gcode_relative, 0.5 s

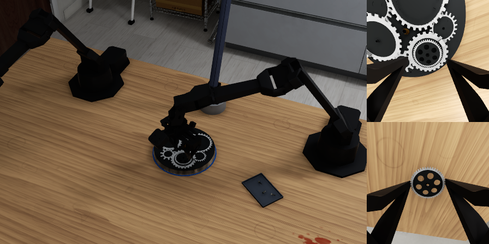R 545 -573 71, 0 0 -100, 94 33 0, 57. L 315 20 63, -1 1 -100, 40 92 1, 65. Camera 1323 502 1231, -66 -31 -68, -41 91 -1

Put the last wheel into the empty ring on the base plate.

T1 G91 G1 X18.6 Y103.9 Z14.9 A-0.2 B0.2 C26.8 S52.2
T2 G91 G1 X59.0 Y43.0 Z20.0 A-0.2 B-0.1 C2.8 S64.8
